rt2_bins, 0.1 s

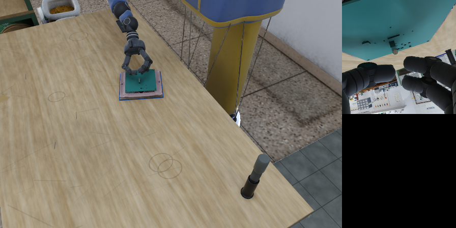R 544 114 844, 25 83 -51, -82 46 34, 9, tips 0 -16 159, 15 15 160, -15 15 160. Base. Camera 895 1080 1696, -32 -58 -75, -88 48 1

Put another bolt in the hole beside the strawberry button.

0 128 128 128 137 123 118 240 128 128 128 128 128 128 128 128 128 128 128 128
